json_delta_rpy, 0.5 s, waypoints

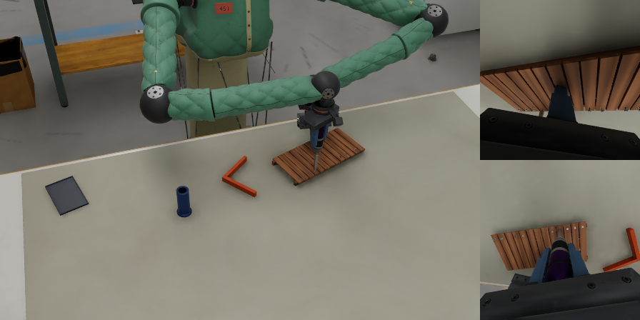R 729 108 162, 0 0 -100, 38 -92 0, 29. L 630 150 37, 42 -6 -90, 15 99 0, 0. Base. Camera 1988 -552 1357, -70 22 -68, 29 96 1

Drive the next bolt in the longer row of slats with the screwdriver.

{"right": {"position": {"x": 0.3, "y": -0.3, "z": -6.5}, "rotation": {"roll": 0.0, "pitch": -0.1, "yaw": 0.0}, "grip": 0.18}, "left": {"position": {"x": 0.1, "y": 0.3, "z": -5.4}, "rotation": {"roll": 0.1, "pitch": 0.3, "yaw": 0.0}}}
